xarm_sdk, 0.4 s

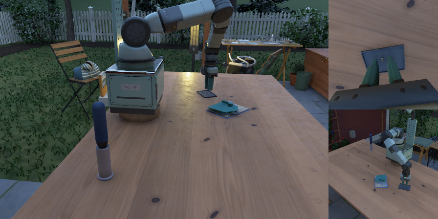R 329 342 801, -1 0 -100, 42 -91 0, 24. Camera 261 -1102 1241, -12 92 -38, 99 13 0
arm.set_servo_cartesian([328.9, 341.6, 801.4, -179.9, 0.6, 25.1])
arm.set_gripper_position(218)

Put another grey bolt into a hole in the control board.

arm.set_servo_cartesian([329.0, 341.5, 790.3, -179.9, 0.6, 25.1])
arm.set_gripper_position(118)
